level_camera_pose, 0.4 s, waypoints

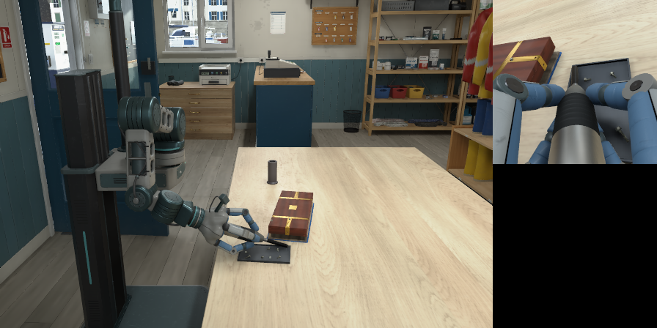R 8 569 1111, 88 45 17, -32 81 -49, 25, tips 0 -27 156, 29 0 156, 0 16 156, -15 0 156. Base. Camera 1374, 0 30 95, 100 1 0
R502642528588545517468581451025t500500500i500500500m500500500r500500500 B500500500

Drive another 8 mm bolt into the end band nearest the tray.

R503642527587547517479565427010t501527486i456490470m509471480r527489481
